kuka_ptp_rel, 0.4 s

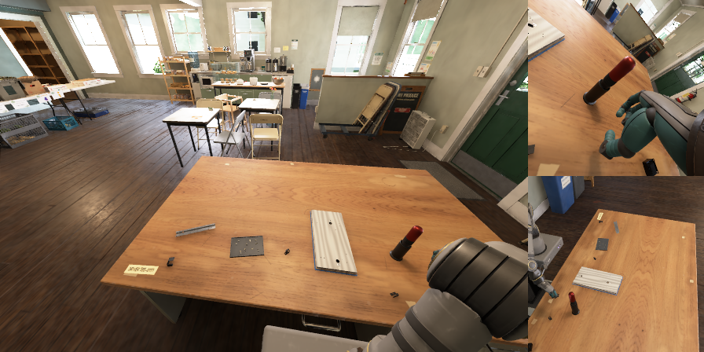R joints 37 24 -21 107 59 32 -79, 383 -352 135, -1 1 -100, 93 -37 -1, 17, tips 14 19 90, 14 60 92, 6 36 62. Torso joints 505. Base. Camera 26 170 732, 80 11 -59, 13 -99 0

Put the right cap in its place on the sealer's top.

PTP_REL {A1 7.18, A2 14.26, A3 4.15, A4 -9.94, A5 9.06, A6 -2.91, A7 -6.67}
GRIP(17.3)
